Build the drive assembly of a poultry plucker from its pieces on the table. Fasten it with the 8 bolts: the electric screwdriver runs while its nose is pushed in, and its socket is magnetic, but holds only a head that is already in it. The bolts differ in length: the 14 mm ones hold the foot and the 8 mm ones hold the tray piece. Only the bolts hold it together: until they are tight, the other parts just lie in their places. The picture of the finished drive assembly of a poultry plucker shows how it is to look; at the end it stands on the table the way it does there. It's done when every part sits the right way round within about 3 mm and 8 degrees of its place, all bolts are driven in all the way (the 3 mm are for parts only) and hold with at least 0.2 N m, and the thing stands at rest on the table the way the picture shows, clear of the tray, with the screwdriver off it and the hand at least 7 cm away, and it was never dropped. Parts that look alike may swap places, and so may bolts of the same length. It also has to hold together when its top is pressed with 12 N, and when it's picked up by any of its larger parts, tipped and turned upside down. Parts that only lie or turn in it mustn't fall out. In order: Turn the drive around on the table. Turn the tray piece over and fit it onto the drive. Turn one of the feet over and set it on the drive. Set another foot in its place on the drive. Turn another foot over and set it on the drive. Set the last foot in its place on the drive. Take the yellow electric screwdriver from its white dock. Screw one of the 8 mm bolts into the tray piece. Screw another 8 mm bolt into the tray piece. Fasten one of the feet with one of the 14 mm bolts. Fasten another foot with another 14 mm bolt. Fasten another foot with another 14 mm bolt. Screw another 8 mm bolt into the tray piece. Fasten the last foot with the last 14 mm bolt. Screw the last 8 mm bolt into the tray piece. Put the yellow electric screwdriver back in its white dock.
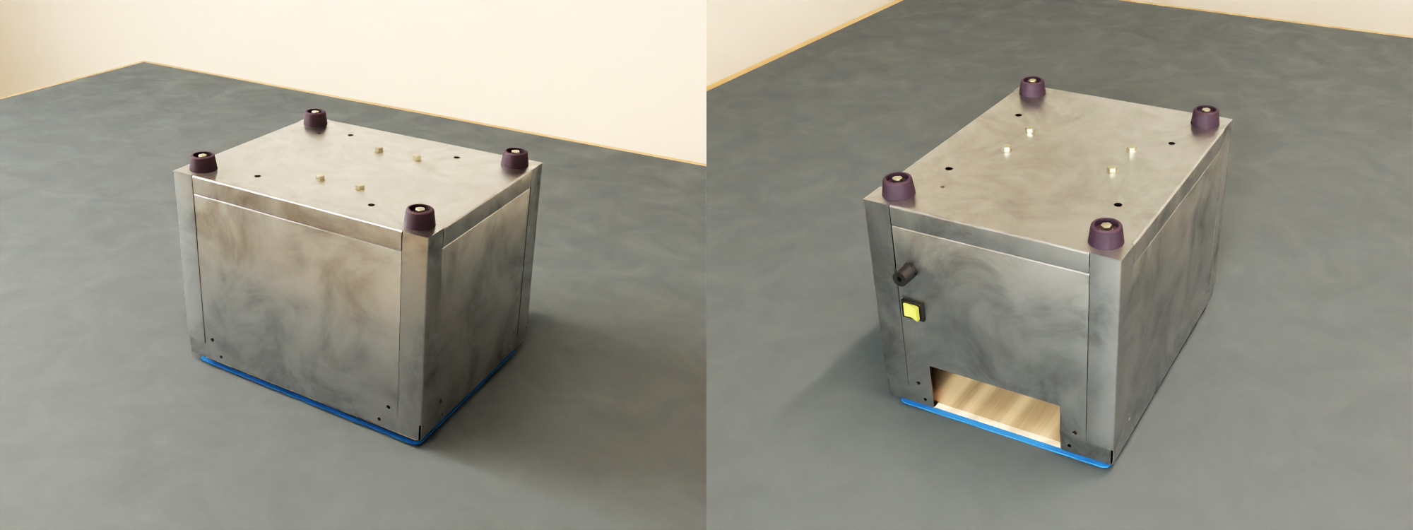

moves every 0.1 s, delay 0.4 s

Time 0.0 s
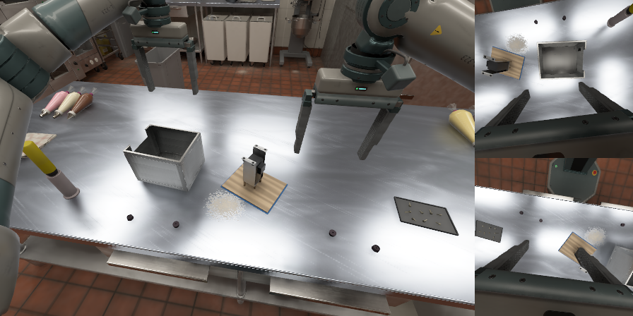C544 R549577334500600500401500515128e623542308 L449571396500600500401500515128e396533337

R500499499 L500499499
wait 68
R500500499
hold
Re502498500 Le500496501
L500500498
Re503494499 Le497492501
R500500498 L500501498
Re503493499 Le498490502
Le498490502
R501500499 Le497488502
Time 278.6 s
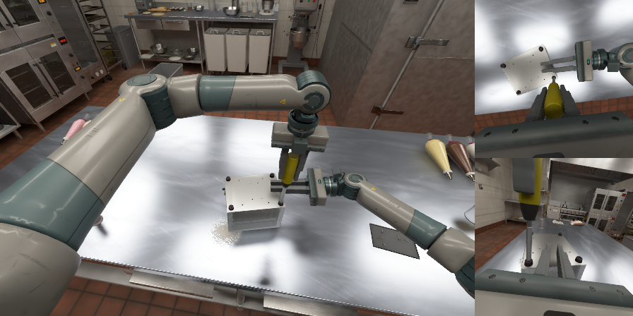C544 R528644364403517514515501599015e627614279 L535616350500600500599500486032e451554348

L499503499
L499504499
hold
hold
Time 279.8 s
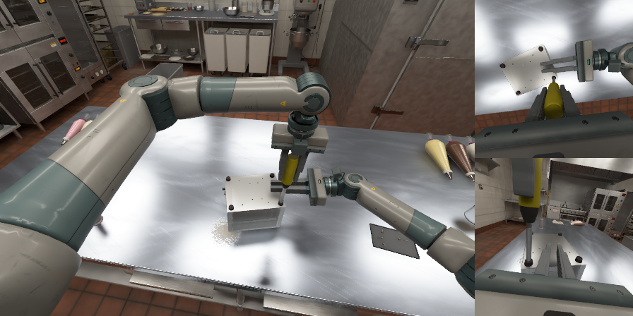C544 R528644364403517514515501599015e627614279 L535617350500600500599500486032e451554348

hold
hold
hold
L498504499
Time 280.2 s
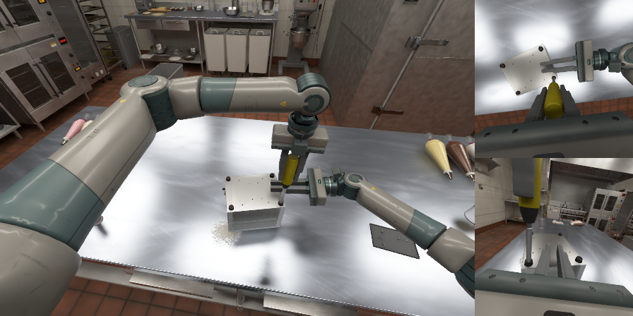C544 R528644364403517514515501599015e627614279 L535617350500600500599500486032e451554348

hold
hold
L499503500
hold
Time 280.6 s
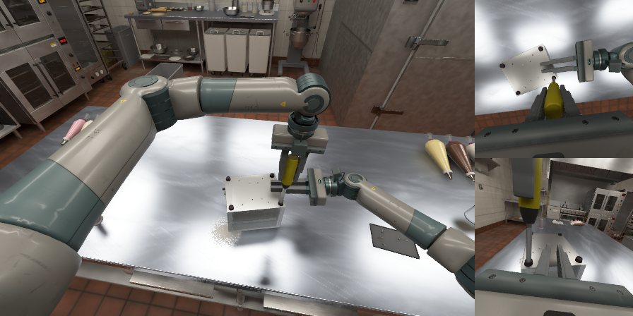C544 R528644364403517514515501599015e627614279 L535617350500600500599501486032e451554348

L499503499
L499504499
hold
hold
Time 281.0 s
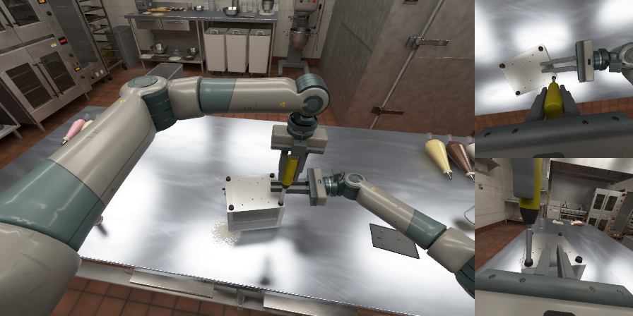C544 R528644364403517514515501599015e627614279 L535618350500600500599500486032e451555348

hold
hold
hold
L499504499
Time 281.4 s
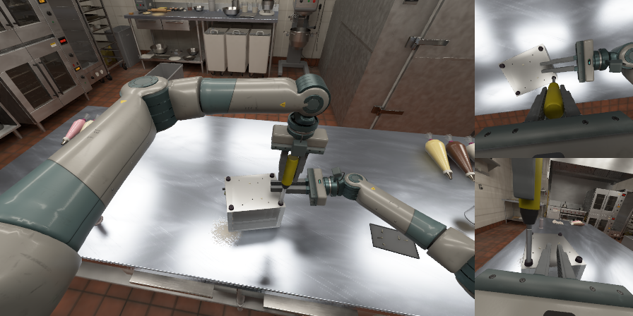C544 R528644364403517514515501599015e627614279 L535618350500600500599500486032e451555348

hold
hold
hold
hold
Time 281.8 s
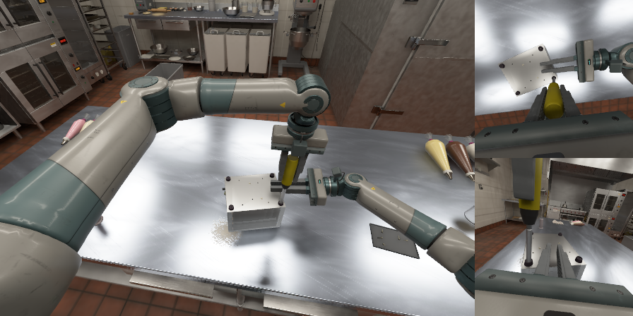C544 R528644364403517514515501599015e627614279 L535618350500600500599500486032e451555348

L499504499500501499500
hold
hold
hold
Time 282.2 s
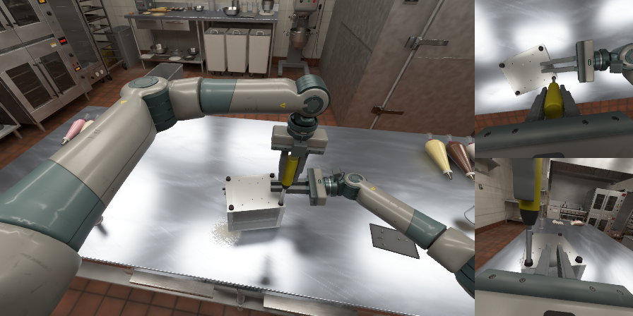C544 R528644364403517514515501599015e627614279 L535618350500600500599500486032e451555348

hold
hold
hold
hold
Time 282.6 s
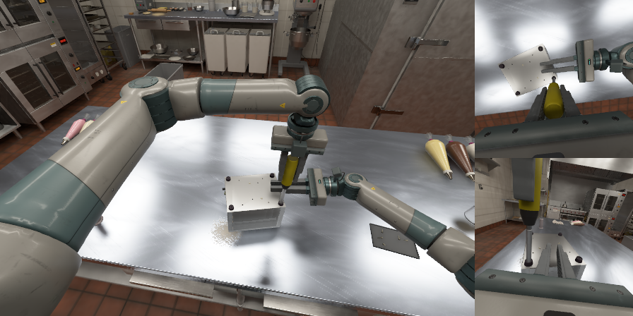C544 R528644364403517514515501599015e627614279 L535618350500600500599500486032e451555348

hold
L499504499
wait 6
Le499510500
hold
hold
hold
hold
L499503499
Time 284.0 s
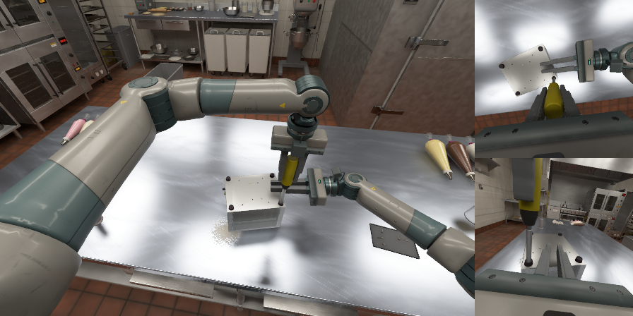C544 R528644364403517514515501599015e627614279 L535618350500600500599500486032e451556348

L499500499
L499497499
hold
hold
L500502499
